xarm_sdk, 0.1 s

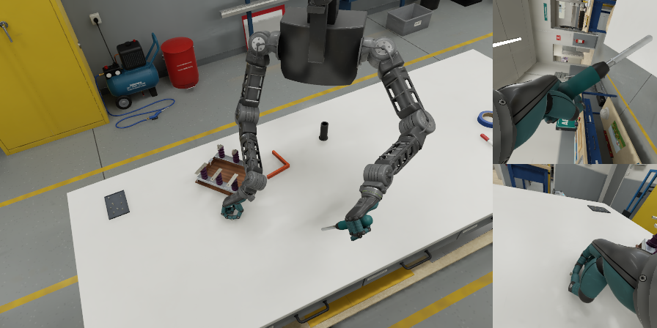R 604 -253 -1, 33 5 -94, 14 -99 0, 0, tips 18 39 106, 20 51 108, 6 44 67, -10 41 60. L 795 279 324, 70 35 -62, -62 73 -29, 0, tips 36 -62 103, 19 -35 71, 6 -34 71, -9 -31 66. Base. Camera 1476 212 1340, -65 -27 -71, -31 95 -8
right.set_servo_cartesian([604.0, -252.9, -1.0, 179.9, -19.5, 8.2])
right.set_gripper_position(0)
right.move_thumb(17.8, 38.5, 106.0)
right.move_index(19.6, 51.3, 107.7)
right.move_middle(6.4, 44.4, 66.8)
right.move_ring(-9.8, 41.3, 59.5)
left.set_servo_cartesian([795.5, 279.1, 324.2, -155.2, 46.7, -120.9])
left.set_gripper_position(0)
left.move_thumb(35.7, -61.7, 103.4)
left.move_index(19.4, -34.9, 71.3)
left.move_middle(5.8, -34.2, 70.6)
left.move_ring(-9.0, -30.7, 65.7)
base.move(0.0, 0.0, 0.0)

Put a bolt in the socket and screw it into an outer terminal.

right.set_servo_cartesian([604.5, -252.8, 7.9, 179.9, -19.7, 8.2])
right.move_thumb(17.7, 40.6, 105.3)
right.move_index(20.0, 48.6, 106.1)
right.move_middle(6.4, 44.5, 66.8)
right.move_ring(-9.8, 41.1, 59.7)
left.set_servo_cartesian([795.6, 279.1, 325.2, -155.3, 46.4, -121.0])
left.move_thumb(34.6, -64.5, 102.1)
left.move_index(21.4, -44.9, 58.3)
left.move_middle(6.2, -45.2, 56.6)
left.move_ring(-10.1, -40.8, 51.9)
base.move(-0.2, -0.1, 0.0)
